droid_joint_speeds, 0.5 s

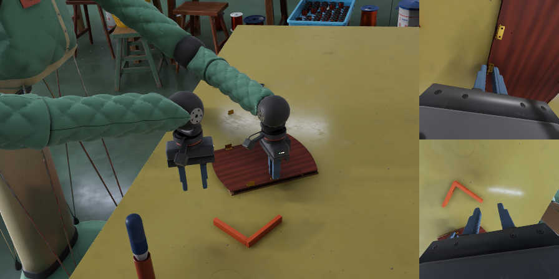R joints 82 56 -107 112 -104 70 -51, 681 -300 932, 1 0 -100, -94 -35 0, 38. L joints 46 10 -58 71 42 -92 80, 835 -52 801, -1 0 -100, -53 85 0, 14. Torso joints 834. Camera 1040 -1172 1655, -28 80 -54, 96 28 -9

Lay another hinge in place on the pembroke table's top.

[0.00, 0.00, 0.00, 0.00, 0.00, 0.00, 0.00, 0.66, 0.04, 0.01, 0.03, 0.03, 0.03, -0.07, -0.01, 0.69, 0.000]
